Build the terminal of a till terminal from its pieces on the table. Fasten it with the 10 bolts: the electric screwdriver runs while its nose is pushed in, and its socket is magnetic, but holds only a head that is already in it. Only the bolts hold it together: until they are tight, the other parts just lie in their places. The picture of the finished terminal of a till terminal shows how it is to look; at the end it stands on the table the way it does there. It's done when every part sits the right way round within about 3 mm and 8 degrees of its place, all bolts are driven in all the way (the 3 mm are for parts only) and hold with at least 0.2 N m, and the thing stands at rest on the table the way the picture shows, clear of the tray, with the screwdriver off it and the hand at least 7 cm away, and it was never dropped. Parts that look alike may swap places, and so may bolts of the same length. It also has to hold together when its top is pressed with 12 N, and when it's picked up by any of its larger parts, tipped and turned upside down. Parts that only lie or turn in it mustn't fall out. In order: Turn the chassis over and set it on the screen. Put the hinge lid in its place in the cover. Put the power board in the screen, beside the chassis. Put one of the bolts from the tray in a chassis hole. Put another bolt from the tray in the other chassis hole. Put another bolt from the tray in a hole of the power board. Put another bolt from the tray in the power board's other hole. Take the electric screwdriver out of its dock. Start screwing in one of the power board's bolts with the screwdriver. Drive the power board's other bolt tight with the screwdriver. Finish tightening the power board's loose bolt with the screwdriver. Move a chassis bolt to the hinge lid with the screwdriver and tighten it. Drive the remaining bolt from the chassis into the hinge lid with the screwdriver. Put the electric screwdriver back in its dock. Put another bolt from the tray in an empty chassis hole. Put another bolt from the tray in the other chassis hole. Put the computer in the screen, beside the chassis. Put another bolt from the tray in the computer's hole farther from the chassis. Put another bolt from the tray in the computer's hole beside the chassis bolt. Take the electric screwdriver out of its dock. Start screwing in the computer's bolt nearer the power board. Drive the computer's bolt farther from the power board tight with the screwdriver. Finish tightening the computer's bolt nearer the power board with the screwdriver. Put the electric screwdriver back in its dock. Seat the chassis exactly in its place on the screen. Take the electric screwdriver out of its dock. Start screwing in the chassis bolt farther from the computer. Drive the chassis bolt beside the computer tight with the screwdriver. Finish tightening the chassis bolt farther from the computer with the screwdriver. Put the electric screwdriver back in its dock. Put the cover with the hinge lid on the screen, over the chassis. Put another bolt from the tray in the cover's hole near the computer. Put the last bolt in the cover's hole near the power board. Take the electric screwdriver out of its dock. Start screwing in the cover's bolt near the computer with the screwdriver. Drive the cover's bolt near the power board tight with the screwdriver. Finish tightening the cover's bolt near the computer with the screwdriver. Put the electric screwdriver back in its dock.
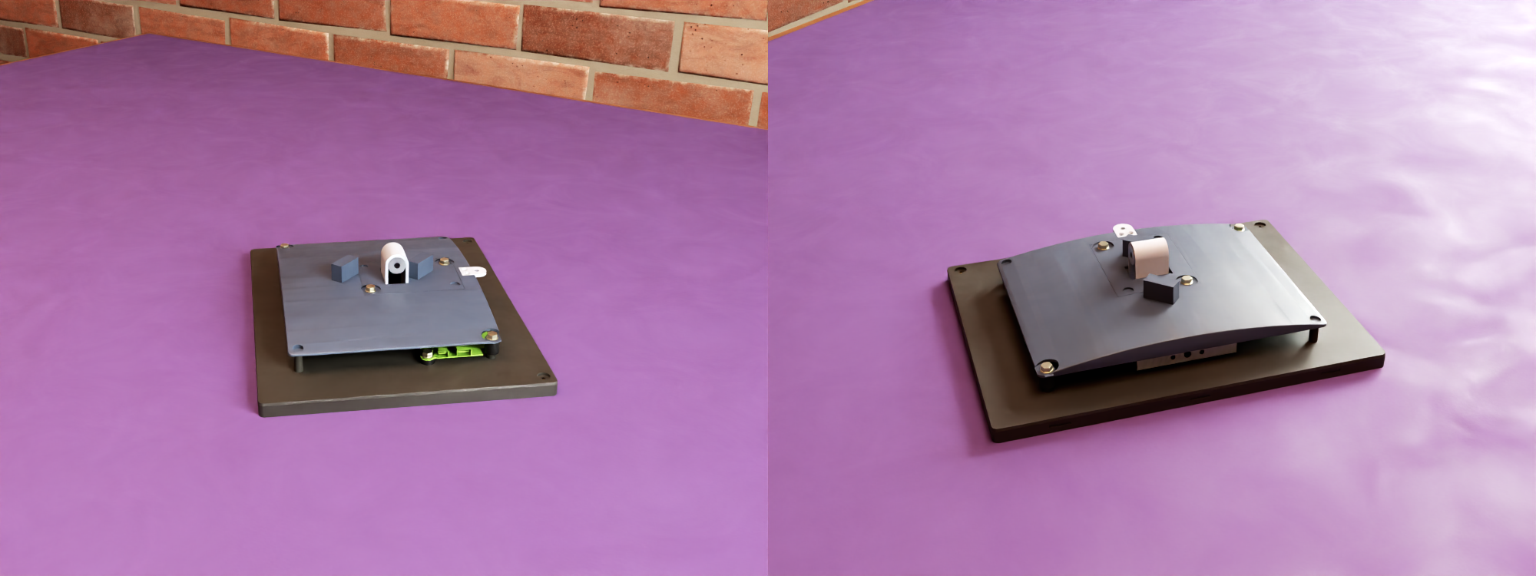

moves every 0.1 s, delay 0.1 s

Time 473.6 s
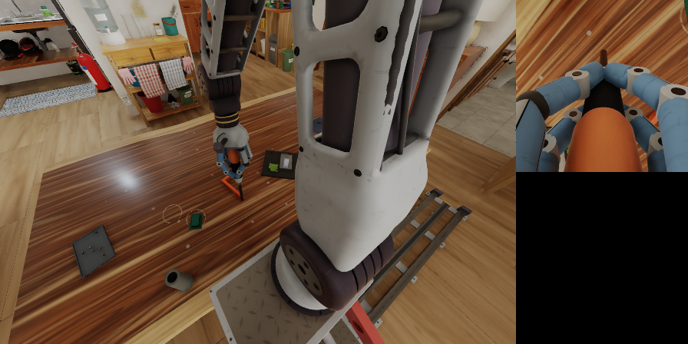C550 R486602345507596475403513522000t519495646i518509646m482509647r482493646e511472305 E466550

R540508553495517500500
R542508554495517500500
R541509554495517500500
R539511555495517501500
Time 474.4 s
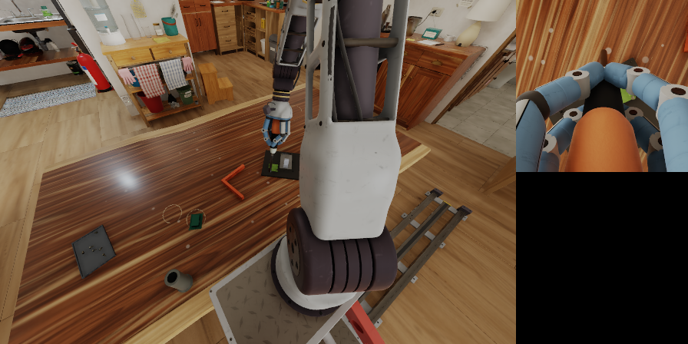C550 R516610385489591461421516559000t519495646i518509646m482508647r482494646e524487338 E466550

R527513535499505500500
R518513526
R510511514
R505510506501500500500
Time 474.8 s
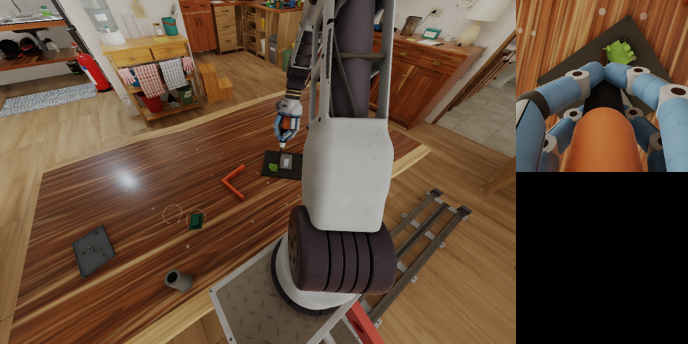C550 R526616398486591460425517564000t519496646i518509646m482508647r482494646e531497350 E466550

R502506501
hold
hold
hold
hold
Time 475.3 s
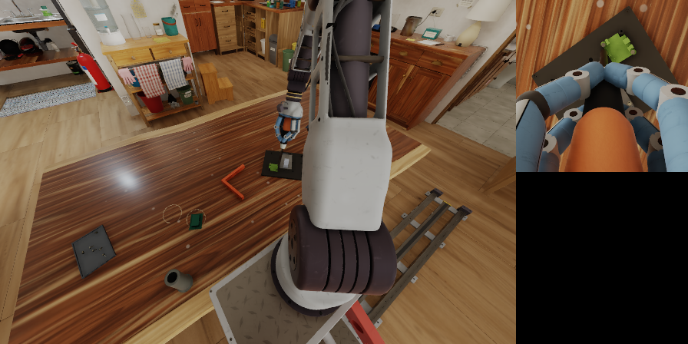C550 R527618399486591461425516564000t519496646i518509646m482508647r482494646e532499352 E466550

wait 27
R499499499
R498499497501500499500
R496499494502500498500
R495499491504499498500
R495499490504499498500
